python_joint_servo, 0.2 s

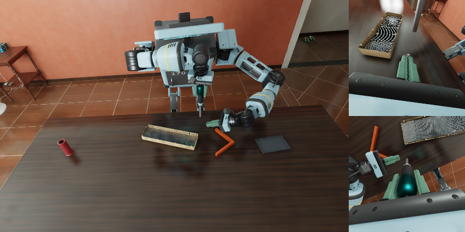R joints 147 3 -88 82 -67 96 96, 458 59 272, 0 0 -100, -27 -96 0, 34. L joints 96 49 -78 95 -42 61 -88, 476 106 69, -26 -87 -41, -95 31 -6, 2. Torso joints 329. Base. Camera 1240 -22 887, -72 -5 -69, 0 100 -8
right.servo_j([2.557, 0.048, -1.545, 1.433, -1.161, 1.671, 1.684])
right.gripper.move(0.034)
left.servo_j([1.679, 0.856, -1.367, 1.661, -0.732, 1.063, -1.536])
left.gripper.move(0.002)
torso.move(0.329)
base.move(0.000, 0.000, 0.000)

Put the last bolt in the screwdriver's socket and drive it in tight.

right.servo_j([2.554, 0.049, -1.546, 1.435, -1.163, 1.668, 1.685])
right.gripper.move(0.020)
left.servo_j([1.645, 0.827, -1.359, 1.691, -0.704, 0.997, -1.480])
left.gripper.move(0.000)
